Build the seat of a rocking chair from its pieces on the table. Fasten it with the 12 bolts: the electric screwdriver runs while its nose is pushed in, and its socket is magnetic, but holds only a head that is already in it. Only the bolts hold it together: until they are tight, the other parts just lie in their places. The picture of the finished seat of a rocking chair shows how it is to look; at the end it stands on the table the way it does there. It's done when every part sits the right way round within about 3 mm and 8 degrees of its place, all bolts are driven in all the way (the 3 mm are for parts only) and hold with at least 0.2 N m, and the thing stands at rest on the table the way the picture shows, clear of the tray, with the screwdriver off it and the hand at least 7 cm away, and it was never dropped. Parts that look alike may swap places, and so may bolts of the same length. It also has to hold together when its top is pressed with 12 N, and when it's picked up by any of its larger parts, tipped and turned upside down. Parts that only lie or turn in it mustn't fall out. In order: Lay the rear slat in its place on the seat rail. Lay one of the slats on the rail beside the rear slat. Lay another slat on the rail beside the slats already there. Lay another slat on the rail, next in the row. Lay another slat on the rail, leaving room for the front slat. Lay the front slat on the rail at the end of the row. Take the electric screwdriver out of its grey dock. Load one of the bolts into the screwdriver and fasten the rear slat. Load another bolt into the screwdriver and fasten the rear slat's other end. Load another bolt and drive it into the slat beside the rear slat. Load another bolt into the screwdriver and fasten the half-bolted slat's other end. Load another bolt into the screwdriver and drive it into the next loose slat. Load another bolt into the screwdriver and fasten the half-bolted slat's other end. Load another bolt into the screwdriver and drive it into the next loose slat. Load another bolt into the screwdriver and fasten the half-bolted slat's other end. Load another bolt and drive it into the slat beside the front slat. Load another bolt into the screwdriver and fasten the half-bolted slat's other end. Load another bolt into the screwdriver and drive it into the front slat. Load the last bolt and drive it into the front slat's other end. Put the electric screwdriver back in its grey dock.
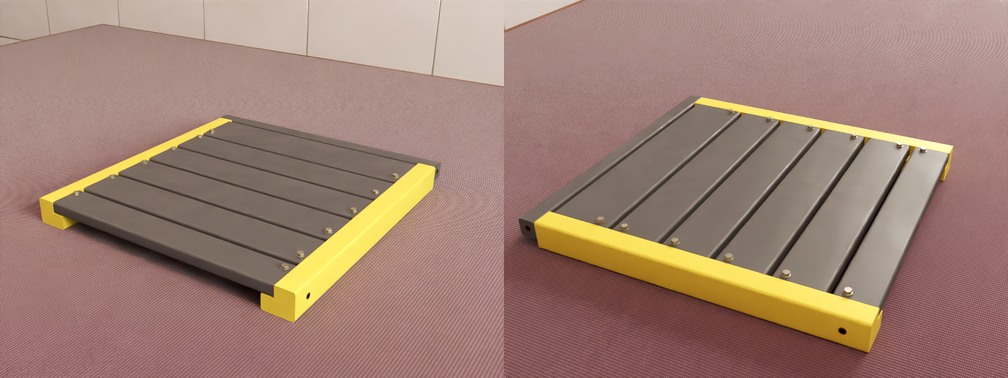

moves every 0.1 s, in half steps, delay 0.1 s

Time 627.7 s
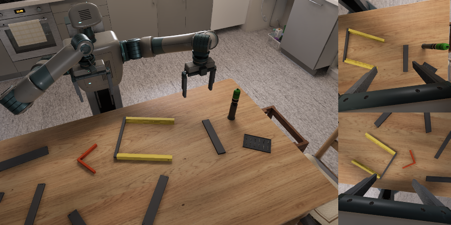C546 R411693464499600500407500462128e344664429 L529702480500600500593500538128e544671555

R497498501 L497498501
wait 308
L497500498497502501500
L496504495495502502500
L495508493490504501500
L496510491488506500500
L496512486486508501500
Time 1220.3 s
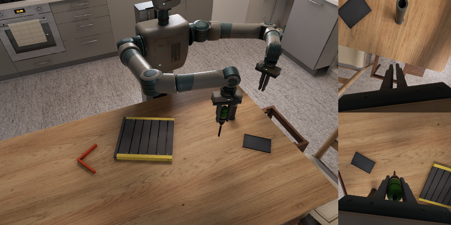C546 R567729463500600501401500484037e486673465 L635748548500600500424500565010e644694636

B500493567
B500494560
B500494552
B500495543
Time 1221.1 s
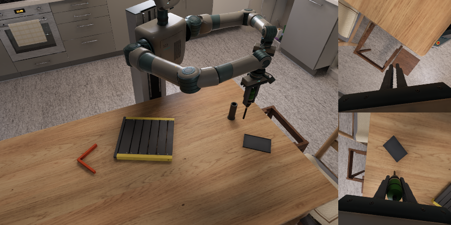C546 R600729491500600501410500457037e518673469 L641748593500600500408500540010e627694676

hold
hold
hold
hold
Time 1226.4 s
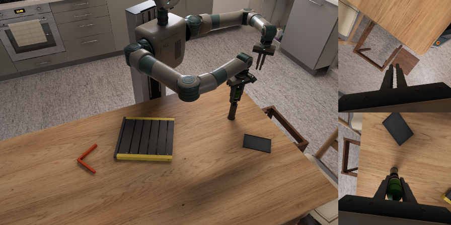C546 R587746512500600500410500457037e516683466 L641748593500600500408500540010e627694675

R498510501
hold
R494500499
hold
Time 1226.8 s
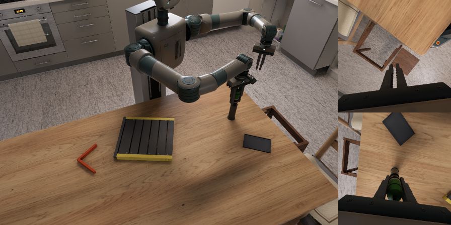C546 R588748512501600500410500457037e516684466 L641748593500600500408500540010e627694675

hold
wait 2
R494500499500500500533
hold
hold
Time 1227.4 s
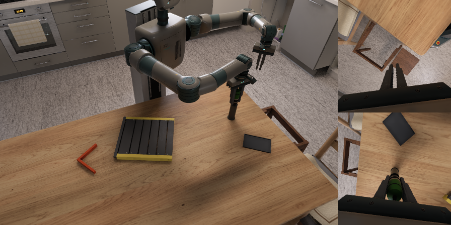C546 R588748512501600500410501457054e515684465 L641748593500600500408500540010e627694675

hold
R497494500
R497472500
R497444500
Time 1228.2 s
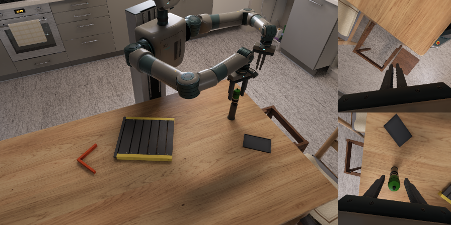C546 R587733512501600500410501457070e516673467 L641748593500600501408500540010e627694675

R497400500
R496426498
R496456498
hold
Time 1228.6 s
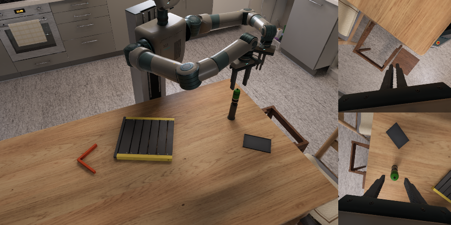C546 R587717512501600500410501457070e515665469 L641748593500600500408500540010e627694675

hold
hold
hold
hold
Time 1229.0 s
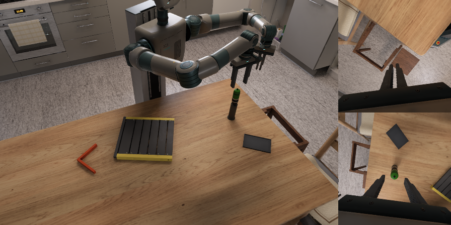C546 R588716512501600500410500457070e516665469 L641748593500600501408500540010e627694675

hold
hold
hold
hold
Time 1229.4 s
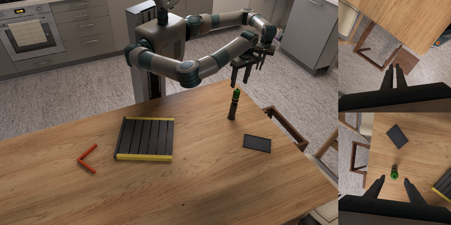C546 R588716512501600500410500457070e516665469 L641748593500600500408500540010e627694675

hold
hold
hold
hold
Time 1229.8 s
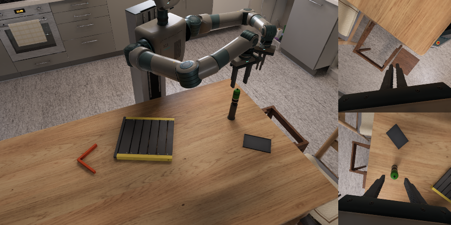C546 R588716512501600500410500457070e516665469 L641748593500600500408500540010e627694675

done
